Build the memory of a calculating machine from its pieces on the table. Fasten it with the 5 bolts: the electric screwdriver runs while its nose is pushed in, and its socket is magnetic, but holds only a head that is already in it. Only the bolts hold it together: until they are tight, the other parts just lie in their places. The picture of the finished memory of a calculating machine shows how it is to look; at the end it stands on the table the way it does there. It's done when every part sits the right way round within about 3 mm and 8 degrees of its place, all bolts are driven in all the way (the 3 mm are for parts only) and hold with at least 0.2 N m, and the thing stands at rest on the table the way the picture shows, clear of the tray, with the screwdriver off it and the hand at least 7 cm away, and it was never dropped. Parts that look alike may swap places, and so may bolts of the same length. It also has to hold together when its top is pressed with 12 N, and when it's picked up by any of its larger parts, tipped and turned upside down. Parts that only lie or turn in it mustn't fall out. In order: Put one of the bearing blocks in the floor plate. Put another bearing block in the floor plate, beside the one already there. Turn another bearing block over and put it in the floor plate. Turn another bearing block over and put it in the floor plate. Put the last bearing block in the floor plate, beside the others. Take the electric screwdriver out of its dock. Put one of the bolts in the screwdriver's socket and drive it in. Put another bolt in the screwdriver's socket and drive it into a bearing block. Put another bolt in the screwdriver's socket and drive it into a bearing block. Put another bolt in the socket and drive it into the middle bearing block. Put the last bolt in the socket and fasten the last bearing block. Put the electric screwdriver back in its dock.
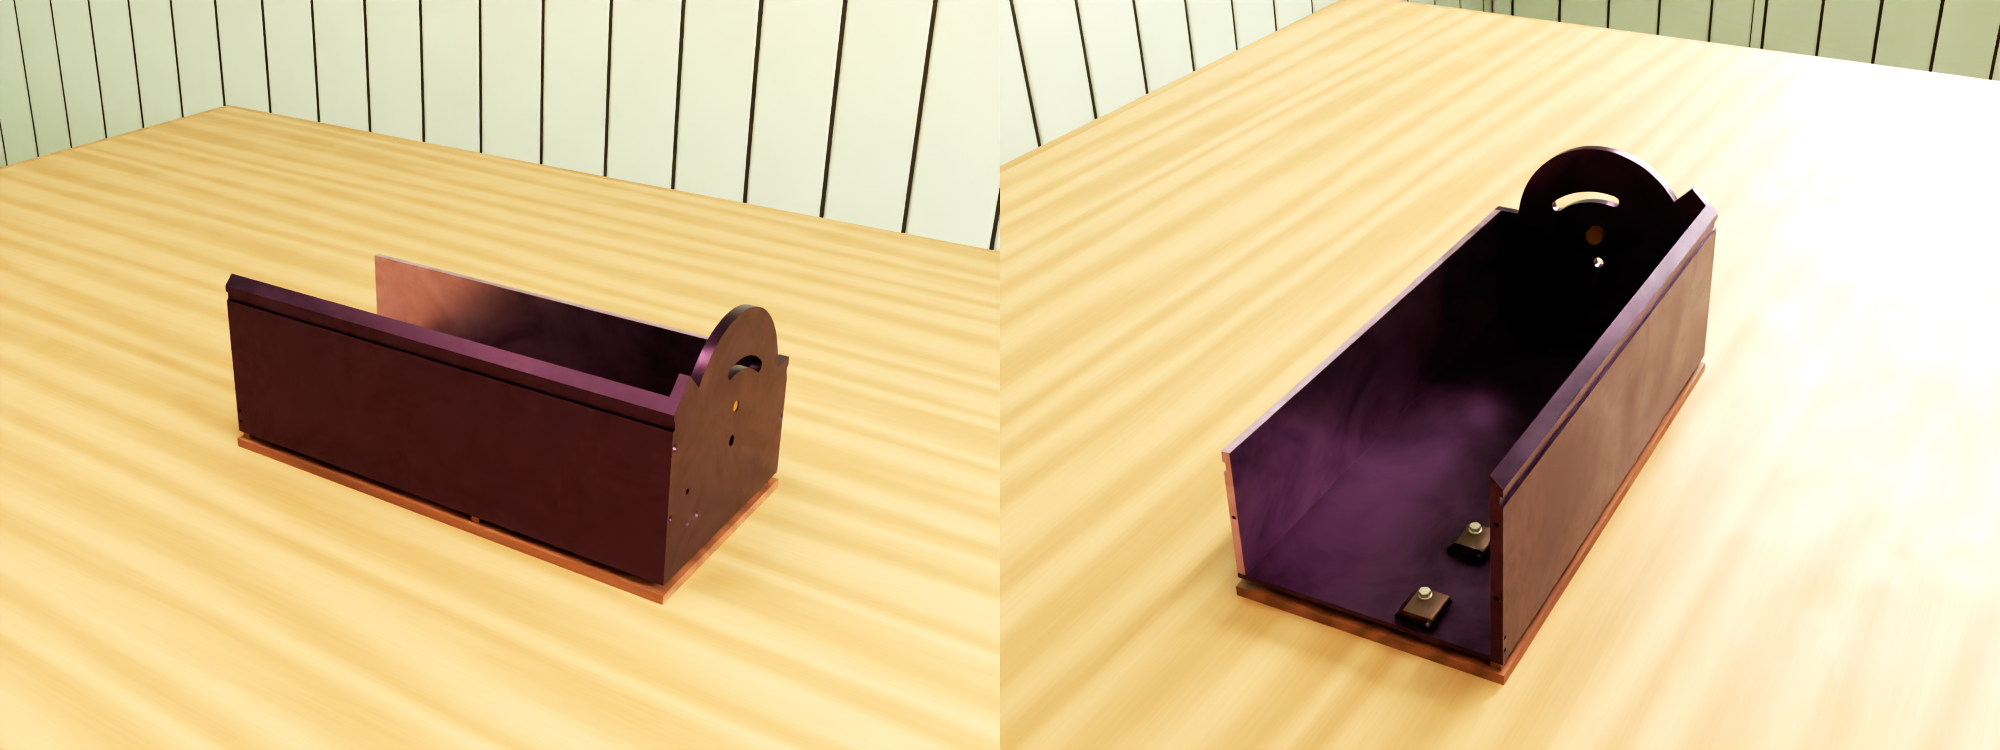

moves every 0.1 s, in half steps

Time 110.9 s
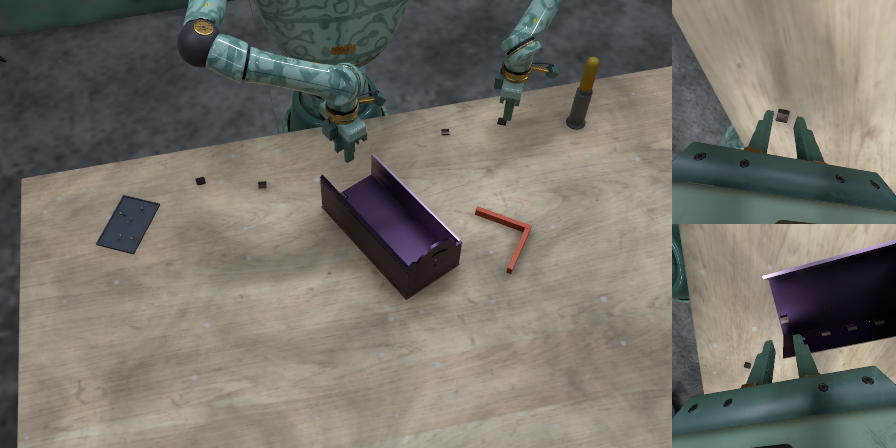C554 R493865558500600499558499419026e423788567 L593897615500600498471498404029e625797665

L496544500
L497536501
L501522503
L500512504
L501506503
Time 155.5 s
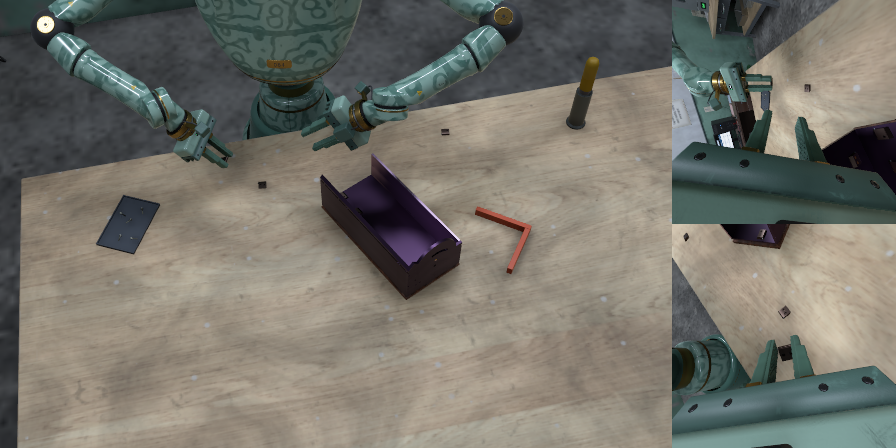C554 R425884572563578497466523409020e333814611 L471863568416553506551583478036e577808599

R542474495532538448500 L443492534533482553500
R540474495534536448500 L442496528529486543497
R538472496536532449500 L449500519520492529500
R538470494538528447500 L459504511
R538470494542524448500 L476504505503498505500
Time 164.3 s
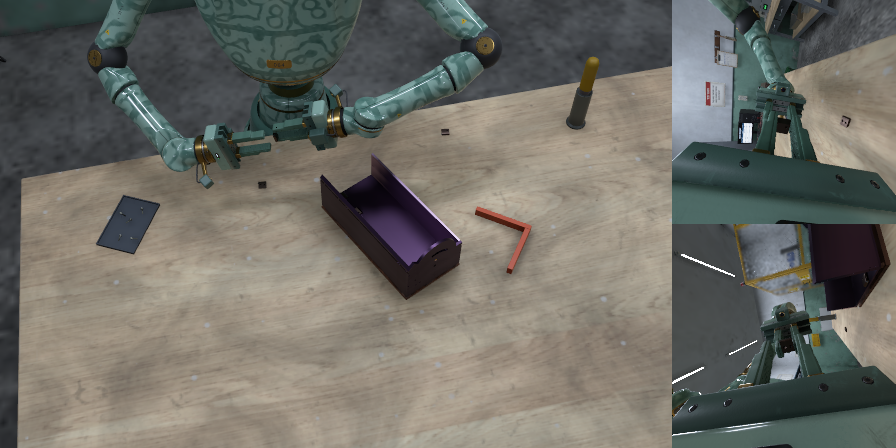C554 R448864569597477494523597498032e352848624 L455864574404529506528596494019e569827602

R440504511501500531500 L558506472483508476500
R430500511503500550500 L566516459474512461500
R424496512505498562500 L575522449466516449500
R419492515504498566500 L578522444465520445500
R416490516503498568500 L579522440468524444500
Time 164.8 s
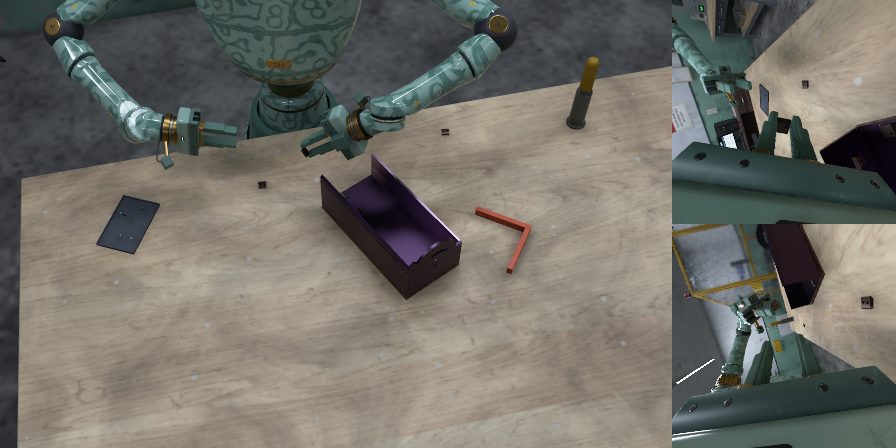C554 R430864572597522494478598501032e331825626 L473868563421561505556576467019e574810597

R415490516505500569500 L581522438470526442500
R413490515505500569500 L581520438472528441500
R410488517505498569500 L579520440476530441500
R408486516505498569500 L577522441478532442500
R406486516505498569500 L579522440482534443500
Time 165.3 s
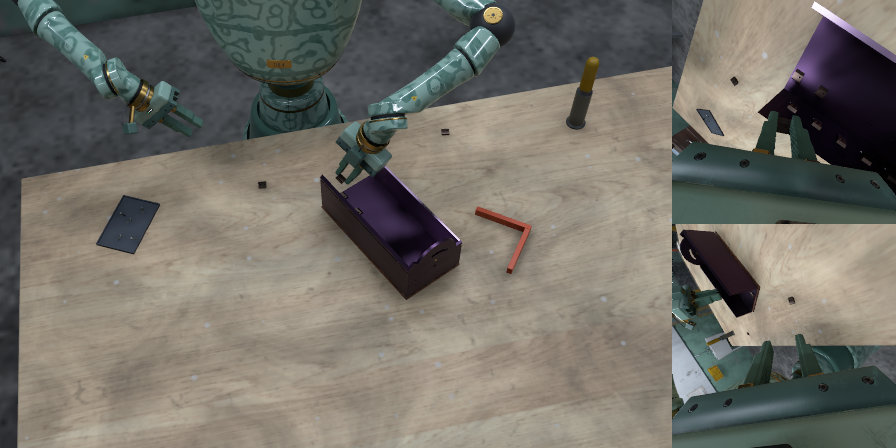C554 R409861576571570496430572504032e321799630 L492872548458591502571535439019e569800588

R406486516505500571500 L576526443486534444500
R407484514505500571500 L566544451490530451500
R411482511504500566500 L551562462494524462500
R424484510504500556500e505478479 L530572476497514479500e464526480
R443486508505500544500 L512570490498506489500
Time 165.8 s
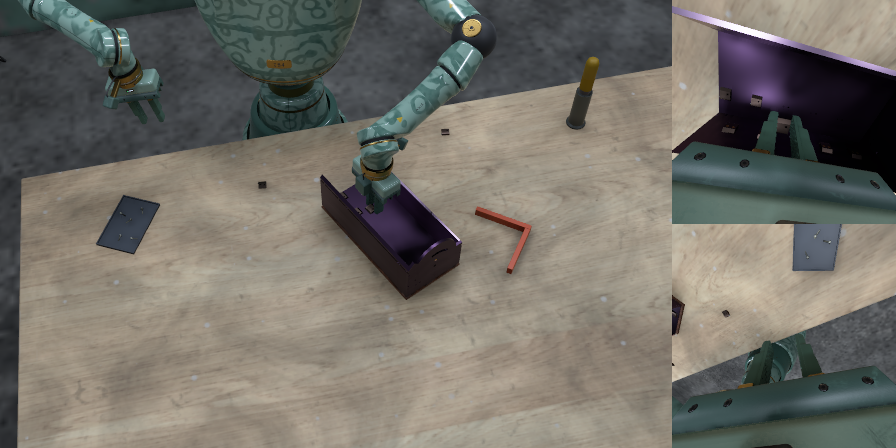C554 R383857580516599498401516506032e320792629 L509886535499600499560500420019e559801580

R460488505504498530500 L504552499
R476492505504498519500 L502534502
R489496504
L498504502
hold
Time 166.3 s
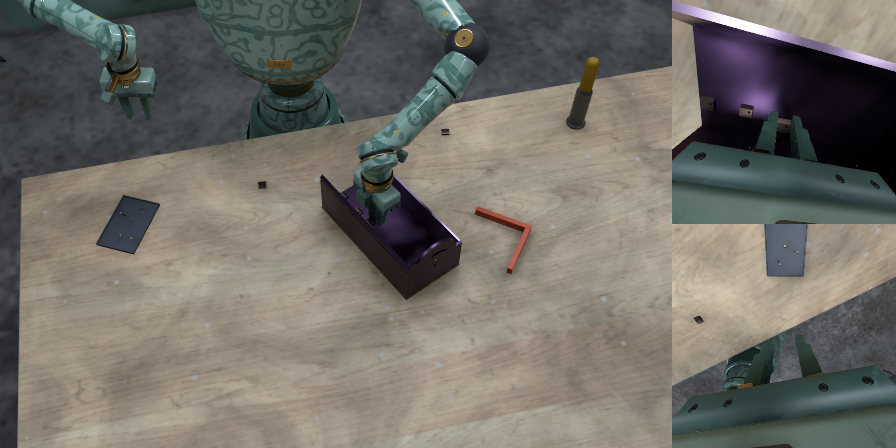C554 R377855581501600500400501506032e321790627 L509894534501600499559498419019e557805579

hold
hold
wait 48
L500506500
L500516500
L500524500
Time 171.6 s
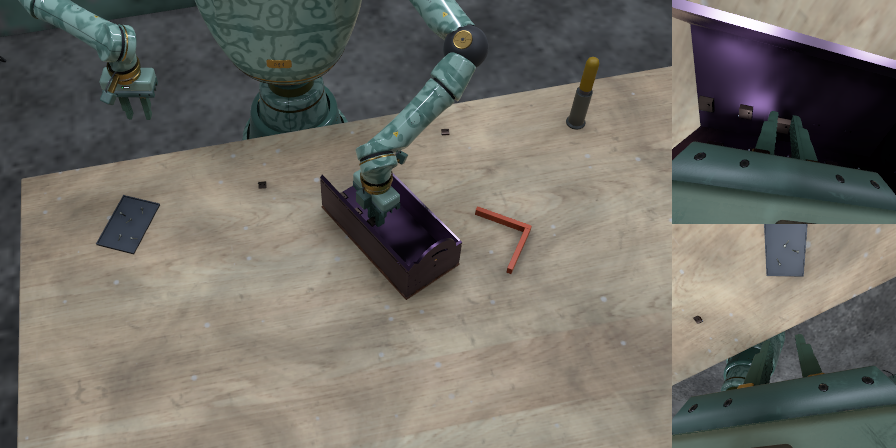C554 R377855581500600501400500506032e321790627 L509895534501600499559498419019e556806579

L500524500
L500518500
L498510502
L498504502
L498504500
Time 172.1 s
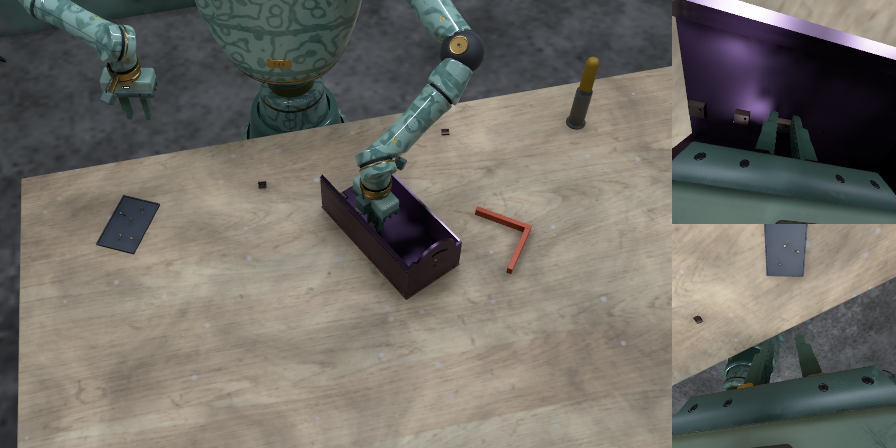C554 R377855581500600501400500506032e321790627 L509900534501600499559498419019e554809579

L498504498
L498504498
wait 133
L500500502
hold
hold
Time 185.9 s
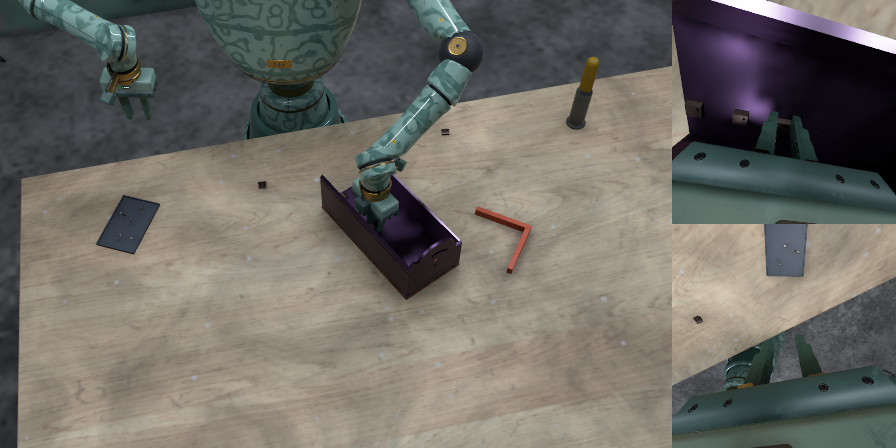C554 R377855581500600501400500506032e321790627 L509901534501600499559498419019e554810579

L500500502500500502515
L500500502500500502508
hold
hold
R504502499 L500492500
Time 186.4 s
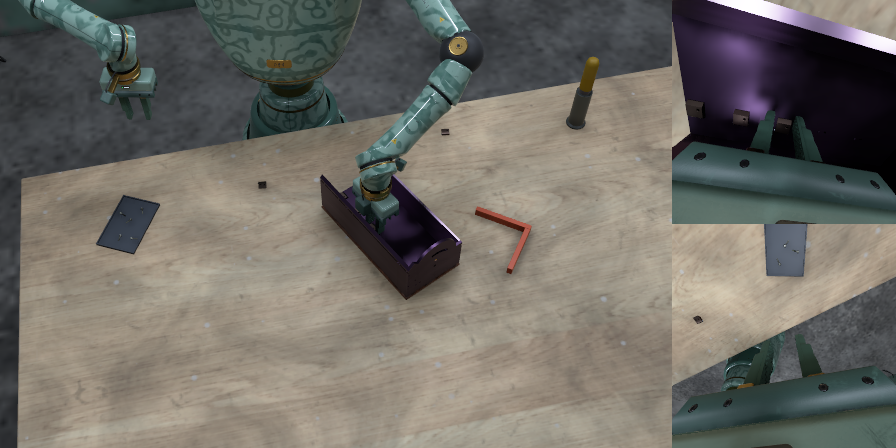C554 R377855581500600501400500506032e321790627 L509901534500600498559498419027e554810579

R519508498 L500480500
R536516496500498500500 L502462500
R552524495500496500500 L504442501
R565532492500494500500 L506422501
R581536487498494500500 L504410499
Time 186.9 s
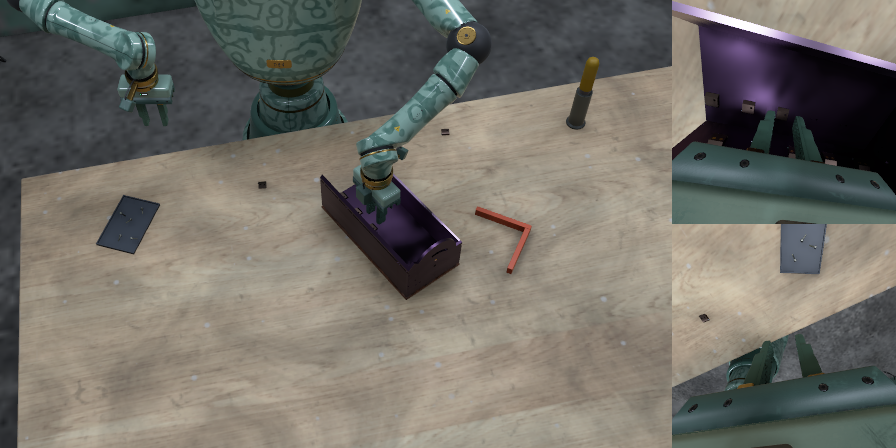C554 R385859580500600501400500504032e325794616 L509891534500600498559498419027e558803580

R589540485498494500500 L502406498
R593544486500494500500 L500410498e512446501
R595544486500494500504 L498420498
R597544489498494500500e578534427 L498440500
R597544489498494500497 L500462502
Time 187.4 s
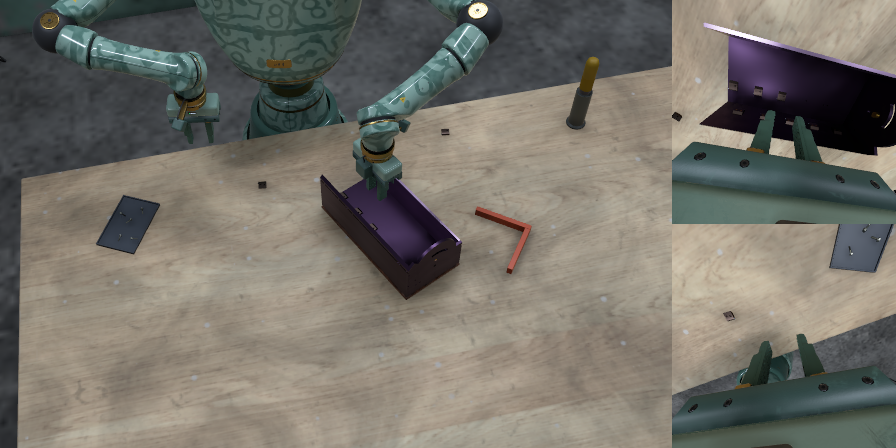C554 R412872576500600501400500498036e344804594 L509867533500600498559498419027e562791580

R595540488498494500500 L499480504
R593540488500494498500
R591542487500494498500 L500498502
R581544487
R562548489498496500500
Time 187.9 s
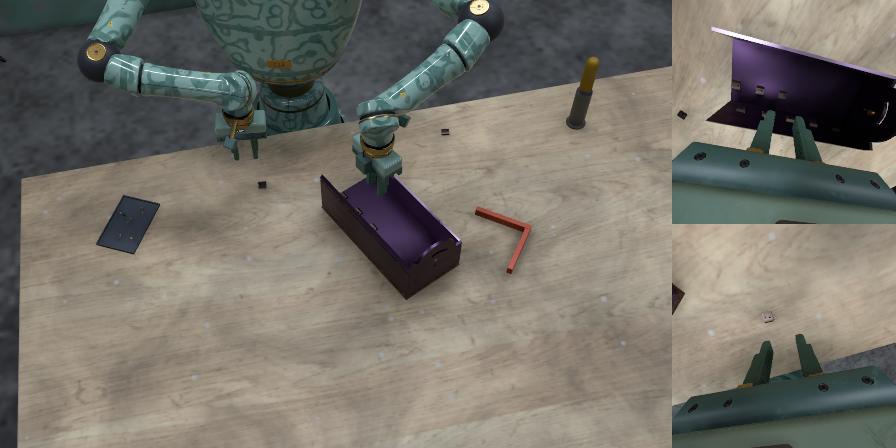C554 R436884573500600501400500493033e366813583 L509865534501600498559498419027e562790581

R538550494498496500504
R517542498
R502528498498500498497
R498512500
hold
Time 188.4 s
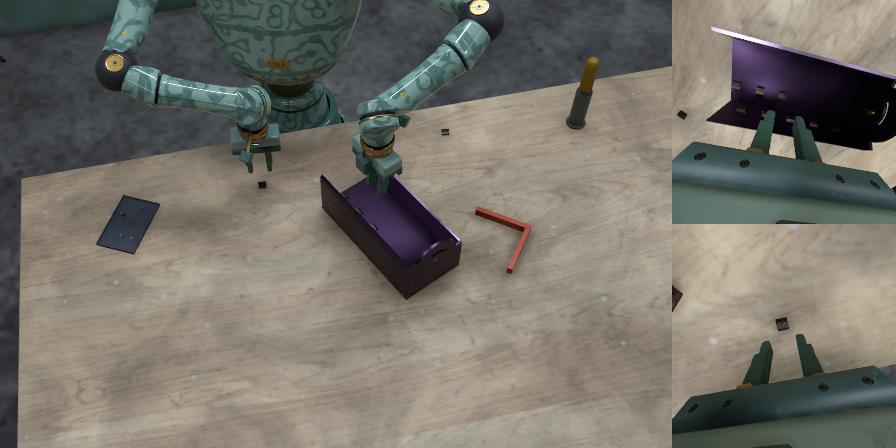C554 R442893572500600501400500491034e372819583 L509865534500600498559498419027e562790581

hold
hold
hold
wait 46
R500502502500500500503
R500512500
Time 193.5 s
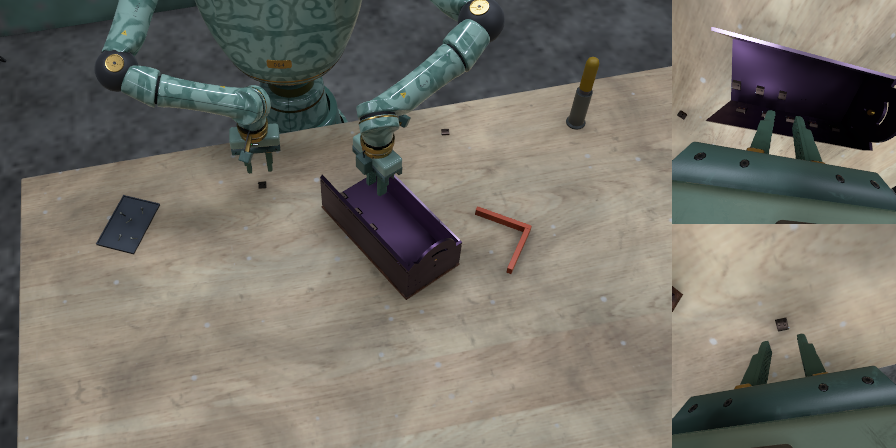C554 R442894572500600500400500491037e372819583 L509865534500600498559498419027e562790581

R500524500500502500492
R500538500500504500500
R500548502
R499540504500502500500
R499524504
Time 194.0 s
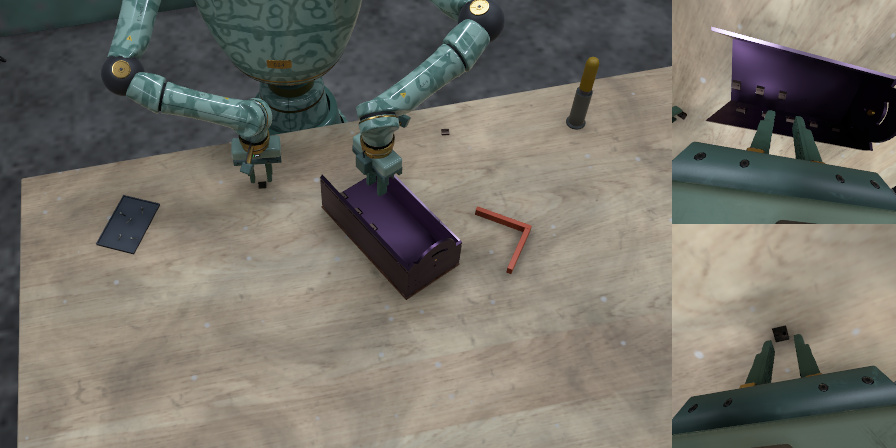C554 R441903572500600501400500493029e374825585 L509865534500600498559498419027e562790581

R500514502
R500508500
R500504500
R500504500
hold
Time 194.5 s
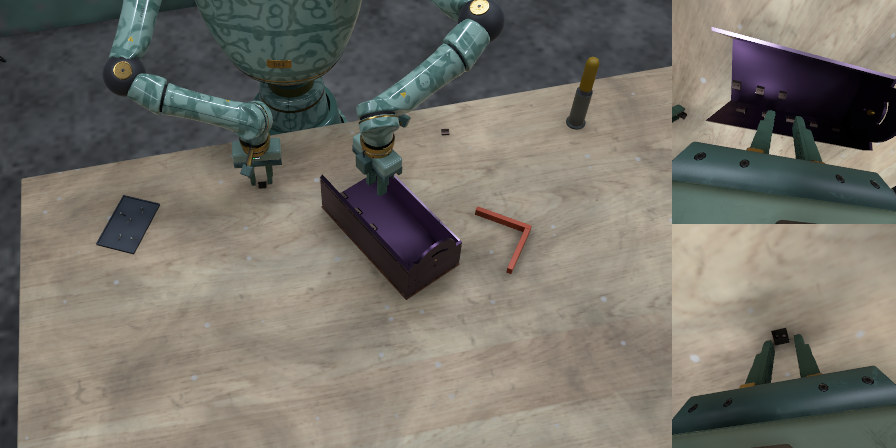C554 R441905572500600501400500494029e374826586 L509865534500600498559498419027e562790581

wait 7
R500502500
R500498500
hold
hold
R500498502500500500497
hold
R500498500500500500497
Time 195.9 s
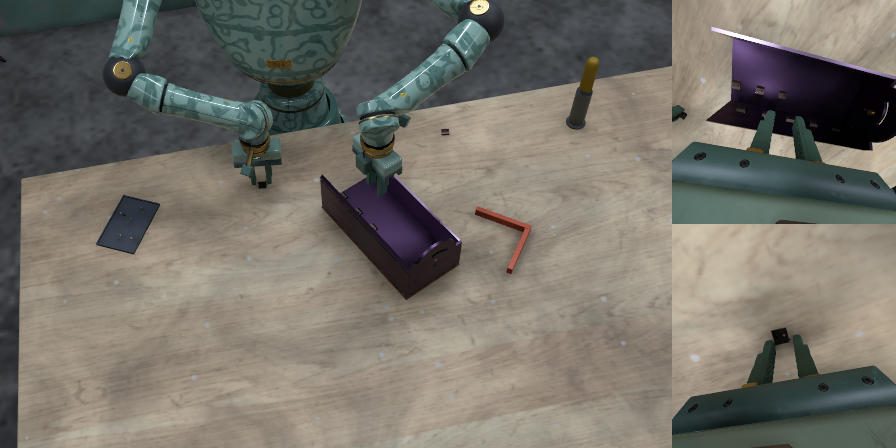C554 R441905572500600501400500493026e374826586 L509865534500600498559498419027e562790581

hold
R500498500500500500497
hold
R500500502500500500497
hold
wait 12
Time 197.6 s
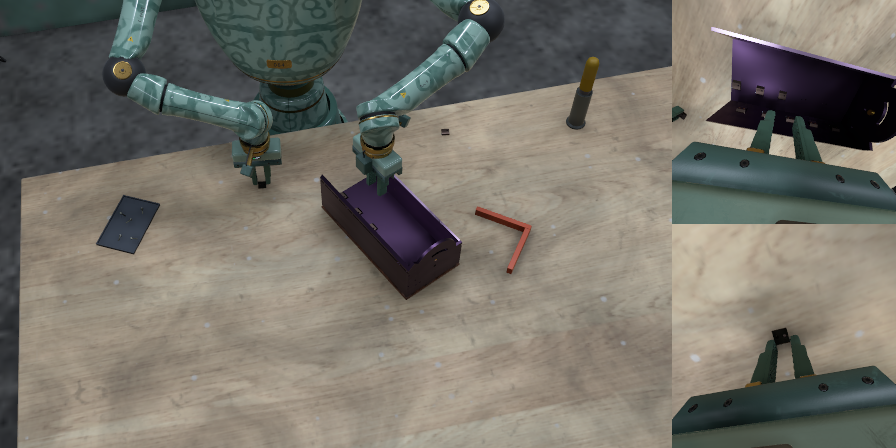C554 R441905572500600501400500494020e374826586 L509865534500600498559498419027e562790581

R500500500500500500490
R500492500500502500490 L490500508501496506500
R500478500498504498490 L478500518503488515505
R502472500500516492500 L460500534506480530500
R504478499500530482500 L442500549506470544500
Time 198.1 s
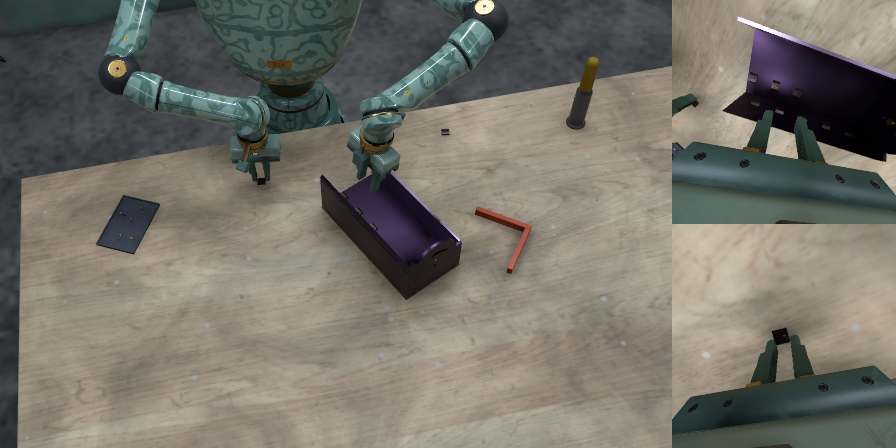C554 R442901572504600501400504502020e372825586 L503865539485599500567510426032e565791583

R506482499503542476500 L434498557511466554500
R506482499504550472500 L429496560516464557500
R508482500507554469500 L429494560520464558500
R509482498512558466500 L427492562524466559500
R509480498516558465500 L426490563528470559500
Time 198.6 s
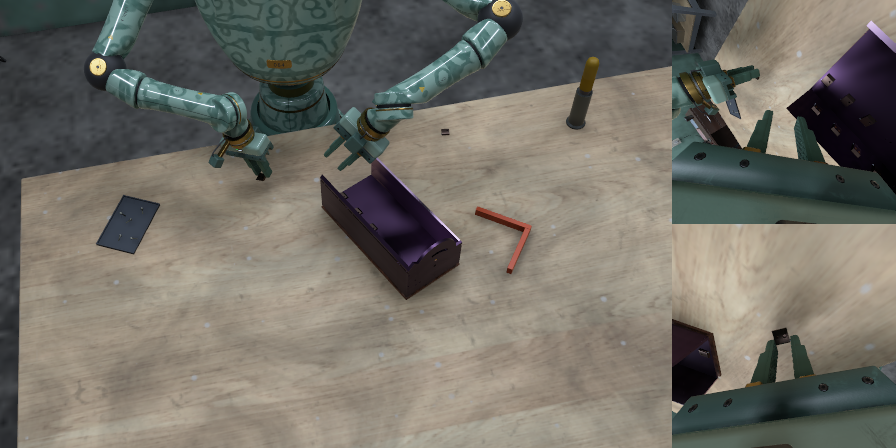C554 R444896571532595499417528549020e360832596 L484864555438578503569557455032e575800593

R509478498518556463500 L426488563532472558500
R508478500522554464500 L426486563534474559500
R508478500526554465500 L429486562536476557500
R509478498531552464500 L432490555535482553500
R508478500533550462500 L430494548531486546500
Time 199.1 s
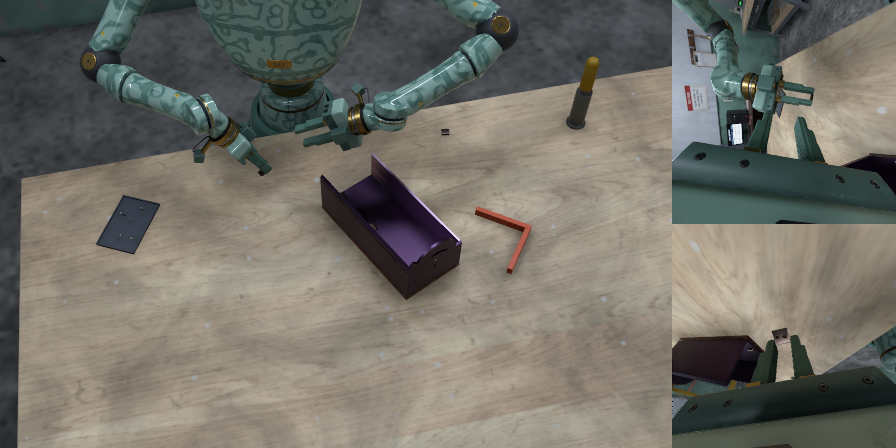C554 R446890571560580497463531588020e353841611 L466862570408538506537592491032e576816602

R506478499537548463500 L439500534522492531500
R506476499539544464500 L453504518509496516500
R506474499541540462500 L472504506503498507500
R506476499543538463500
R506476499545536463500e502518537
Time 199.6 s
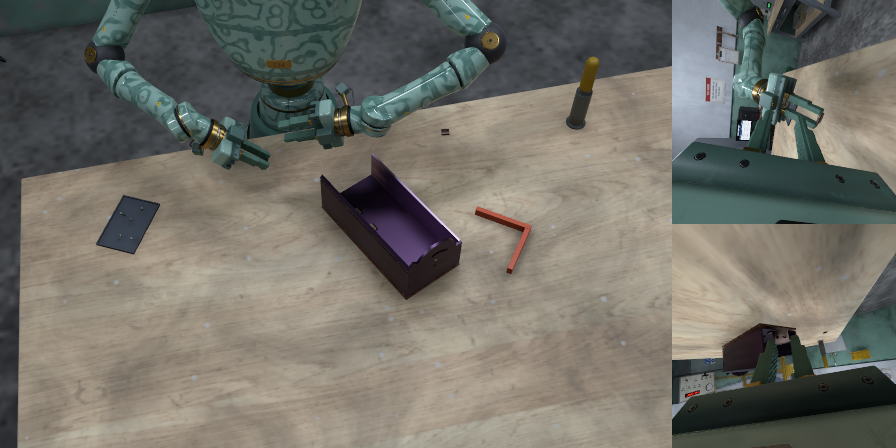C554 R448884571582557496506499600020e352847624 L457863574404527506527596498032e571826603

R506474499549534464500
R504474499551530462500
R504474499551526462500
R504474499553522463500
R504472499556518461500
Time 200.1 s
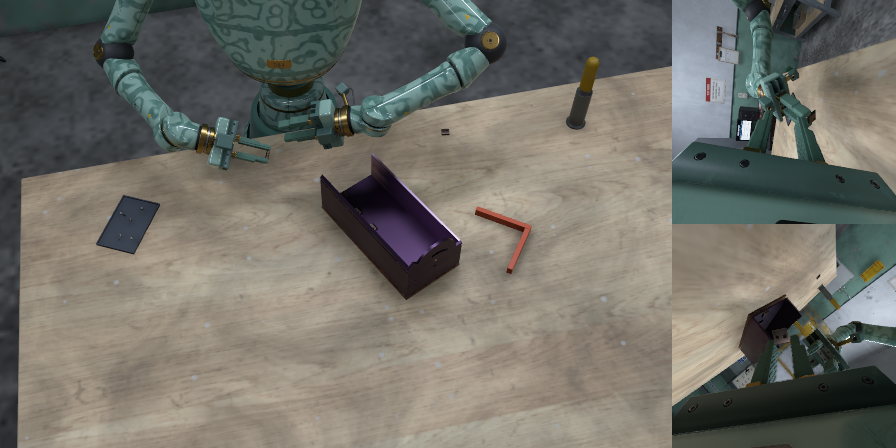C554 R449877570596529494521447582020e355852632 L457863574404527506527596498032e571826603

R504472499556514461500
R502472498556512461500
R500472498557508464500
R500472500560504462500
R500474500557500464500
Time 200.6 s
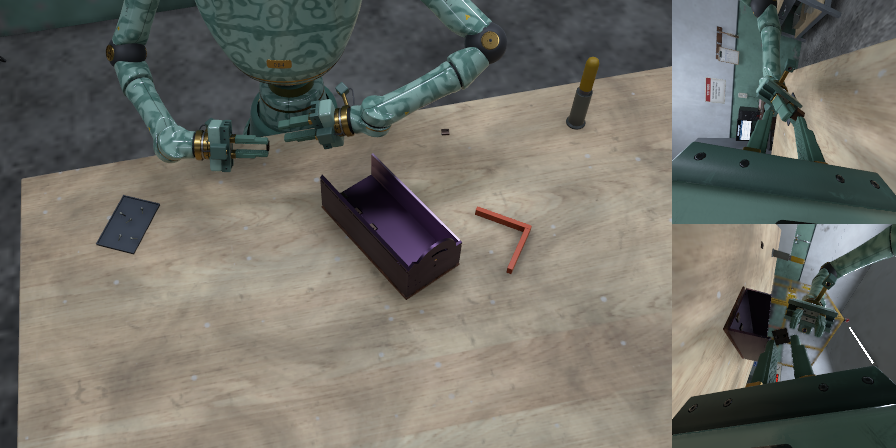C554 R449869570600497493500409541020e361857636 L457863574404527506527596498032e571826603

R500476500553496465500e531516507
R500478500548494468500
R502480500543492471500
R508482500531494478500
R517486498517496489500
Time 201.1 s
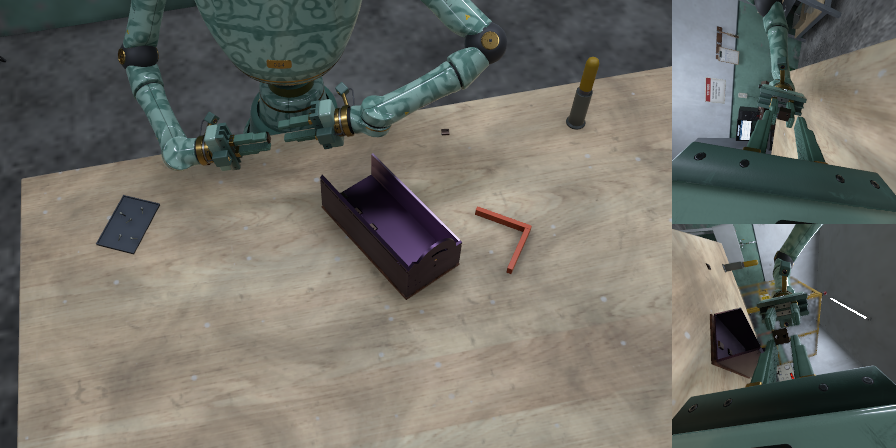C554 R450864570597475493475403504020e367860637 L457863574404527506527596498032e571826603

R516492500507498495500
R508496500
hold
hold
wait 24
L496500501
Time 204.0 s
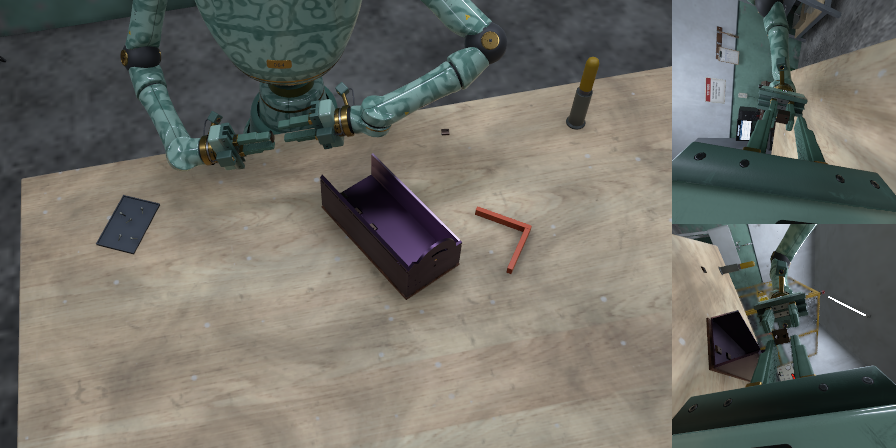C554 R452863570596474493474403502020e369860636 L457863574404527506527596498032e571826603

L487504503
L481506504498500500503
L481506504
L481504504500500500494
L483504502
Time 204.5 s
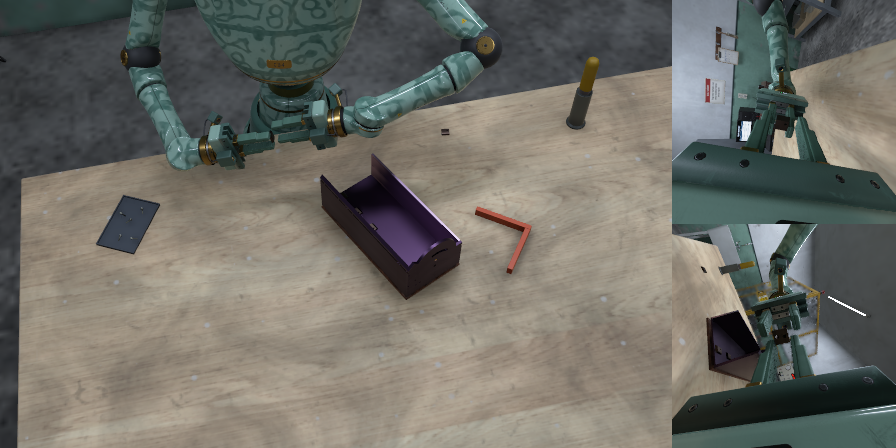C554 R452863570596474493474403502020e369860636 L453864574404527506527596498033e568828601

L487502501
hold
hold
L500500500
L500500500498500498485
hold
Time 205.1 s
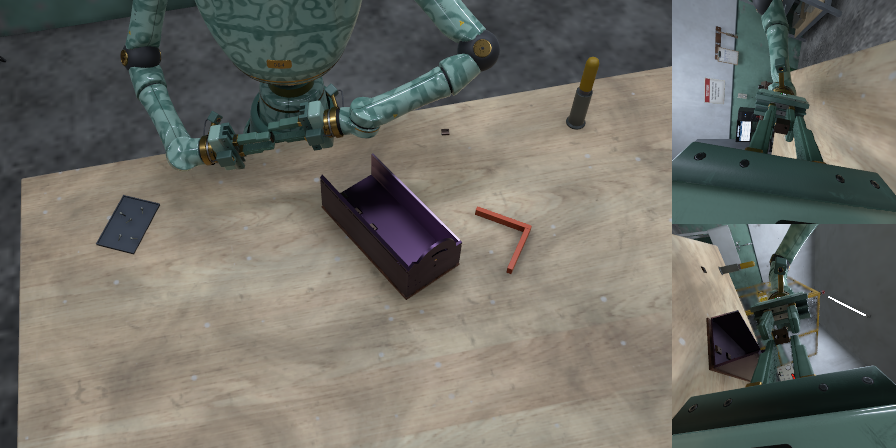C554 R452863570596474493474403502020e369860636 L451864574404527505527596498020e567828600

L500500500500500500500
hold
hold
L500498500500500500494
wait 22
R500500502500500500515 L500500500500500500490
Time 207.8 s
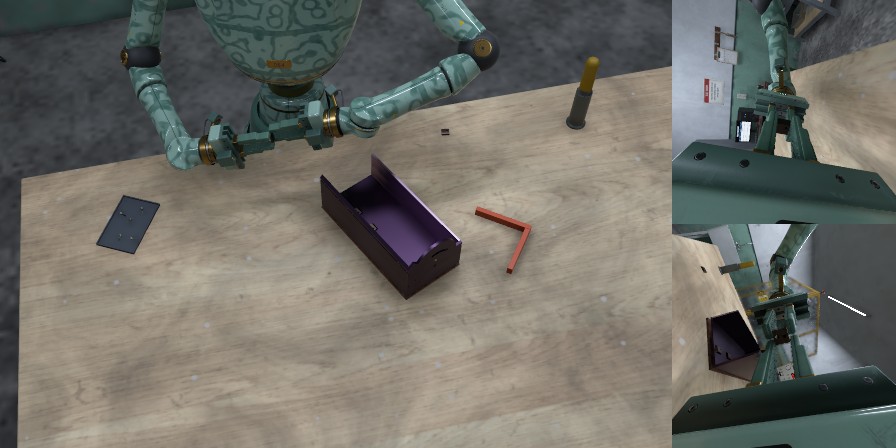C554 R452863570596474493474403502020e369860636 L451864574404528506527596498019e567828600

R500500502500500500512
hold
hold
hold
hold
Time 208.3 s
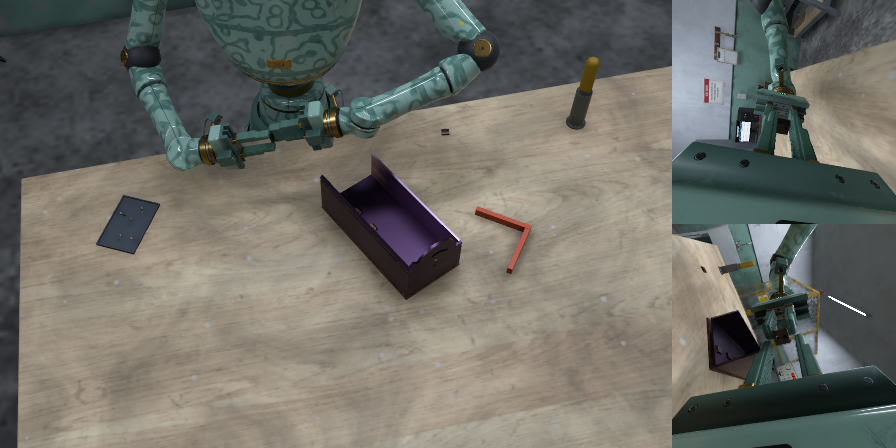C554 R452863570596474493474403502031e369860637 L451864574404528506527596498019e567828600

hold
R492502500 L508496502
R477506501498500502500 L523494499498500500500
R460506505492502510500 L539494490495502493500
R447506509483504521500 L552498479489504485500
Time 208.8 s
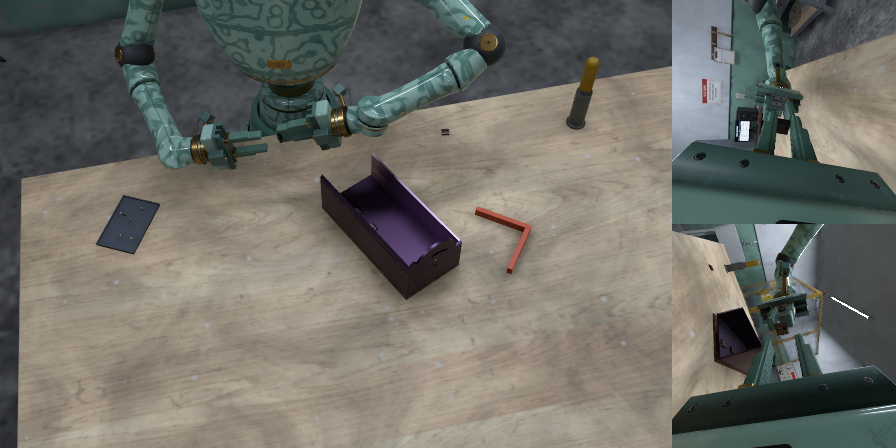C554 R446864570597479493479402506032e365859637 L457864573405531505531595495019e570826602

R441502509472504533500 L562506461481508473500
R443498510462504543500 L572518444472512459500
R444496510456500550500 L581524432466518449500
R442494512455496554500e425446506 L588526425465522445500
R440492511455492554500 L591526424468524444500
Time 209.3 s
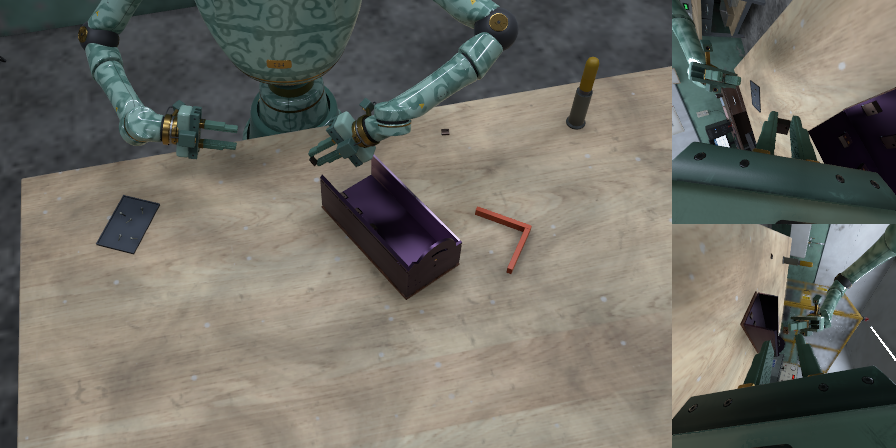C554 R430864573598519493520411541032e346848640 L478868556426567505561571465019e574810596

R440494513456488552500 L591524422470526442500
R440492513458482552500 L592524420472530442500
R438492513460478552500 L594522420474532443500
R436490512462474551500 L594520420478534442500
R436490512464470551500 L596518421482536441500e455470453
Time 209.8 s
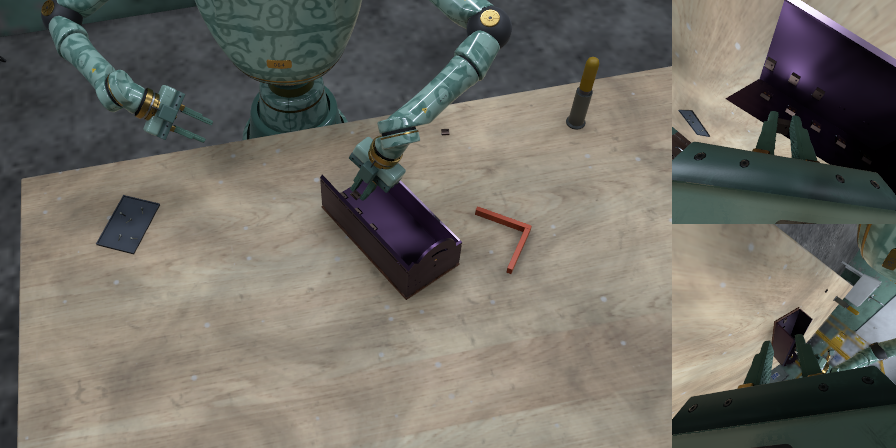C554 R413862576580560495542450576032e329829638 L502874535469595501571524434019e568801587

R434492512468468552500 L588526425487534446500
R434492512470466551500 L578540433490530453500
R434490512474462552500 L558560453494524464500
R434488512478458552500 L532574474497514479500
R432486511482456551500 L513572489498506489500
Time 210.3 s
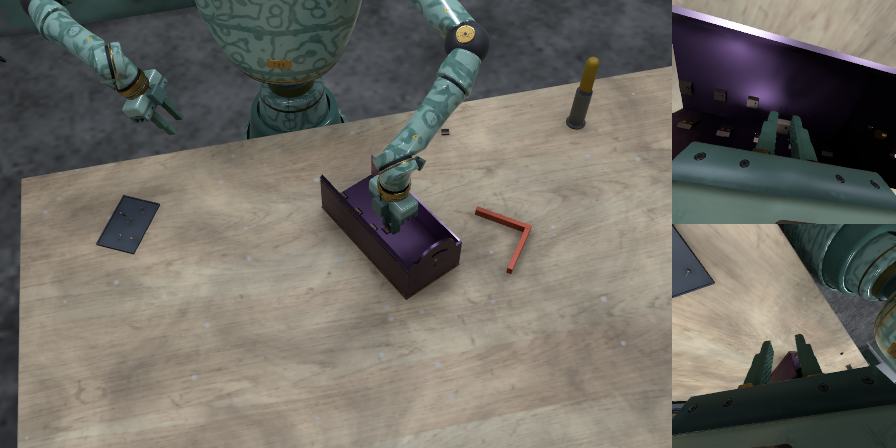C554 R395860579545589497526490596032e323813634 L518888522500600499559499419019e556803578

R431484515485454550500 L503558497
R433482516489456549500 L498536502
R439482515494458546500
R450486511498464538500
R461490508501472531500 L500500502
